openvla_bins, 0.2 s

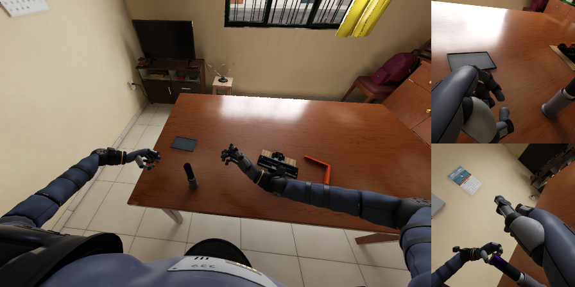R 25 79 550, -99 7 -12, -13 -81 57, 0, tips 64 96 79, 23 80 105, 5 84 111, -13 78 106, -31 69 91. L -282 104 695, 72 64 26, -41 70 -59, 3, tips 18 -34 106, 18 -60 108, 6 -44 74, -10 -40 66, -21 -39 59. Base. Head 9 50. Camera 705, 0 -64 -77

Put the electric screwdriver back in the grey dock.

141 125 110 128 128 128 0 128 128 128 128 128 128 128 128 128 128 128 128 128 128 128 128 128 128 128 128 128 7 128 128 128 128 128 128 128 128 128 128 128 128 128 128 128 128 128 128 128 128
